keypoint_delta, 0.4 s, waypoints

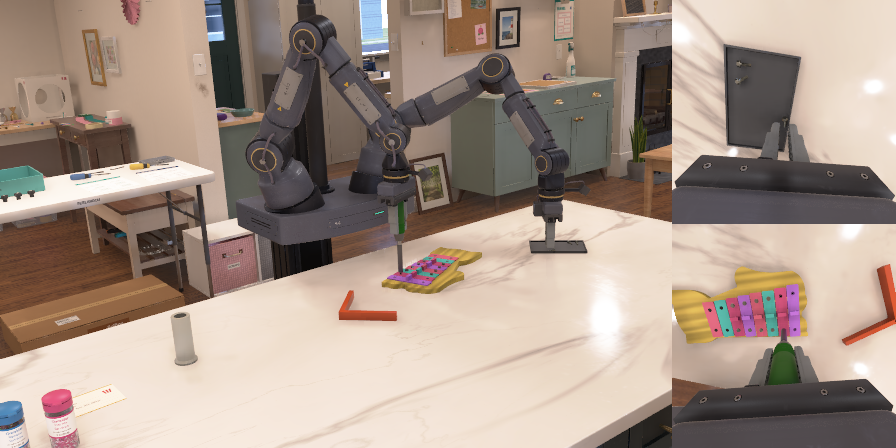R 121 530 1753, -1 100 0, -58 0 -82, 29. L 541 644 1894, -1 100 0, -14 -1 -99, 12. Base. Camera 1434, -2 28 96, 100 7 0

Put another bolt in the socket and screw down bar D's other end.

R499505499486500477519500525 L503511497504499500500499500 B500500500
